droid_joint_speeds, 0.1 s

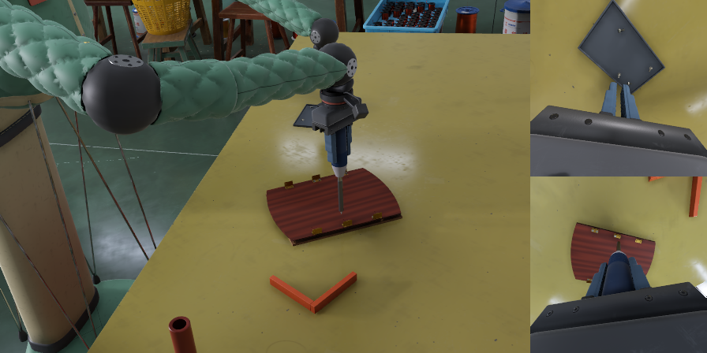R joints 80 27 -99 90 -101 78 -83, 816 -30 964, 2 -3 -100, -52 -85 1, 36. L joints 32 66 -54 97 67 -73 55, 669 541 824, 0 -1 -100, -47 88 0, 9. Torso joints 841. Camera 1039 -1172 1655, -28 80 -54, 96 28 -9

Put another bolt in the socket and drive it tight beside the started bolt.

[-0.04, 0.00, -0.02, -0.04, -0.03, -0.04, -0.03, 1.00, 0.00, 0.00, 0.00, 0.01, 0.00, 0.00, 0.00, 0.91, 0.000]
